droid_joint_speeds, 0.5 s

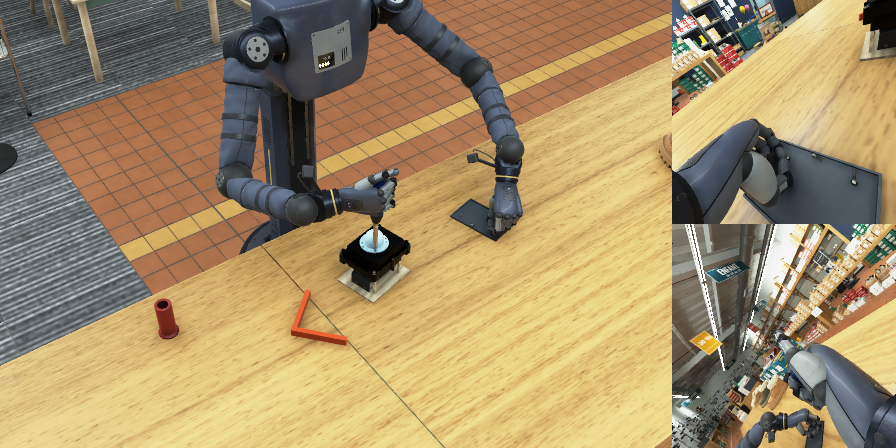R joints 27 29 -5 88 117 -58 20, 580 -170 321, -17 98 11, 98 16 11, 0, tips 67 94 79, 21 39 77, 5 31 68, -11 30 67, -28 41 75. L joints 46 34 -57 72 70 -45 -5, 622 150 -3, -8 -20 -98, -85 52 -4, 0, tips 18 -40 105, 19 -54 107, 7 -44 66, -10 -42 59, -22 -40 53. Torso joints 680. Base. Camera 1607 -1094 1415, -60 44 -67, 60 80 -1

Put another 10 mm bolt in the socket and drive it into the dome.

[0.00, 0.00, 0.00, 0.00, 0.00, 0.00, 0.00, 1.00, 0.000, 0.000, 0.000, 0.000, 0.000, 0.000, 0.000, 0.000, 0.000, 0.000, 0.000, 0.000, 0.000, 0.000, 0.000, 0.03, 0.04, -0.01, 0.07, 0.00, -0.03, 0.05, 1.00, 0.000, 0.000, 0.000, 0.000, 0.003, -0.001, 0.000, 0.000, 0.000, 0.000, 0.000, 0.000, 0.000, 0.000, 0.000, 0.001, 0.000, 0.000, 0.000]
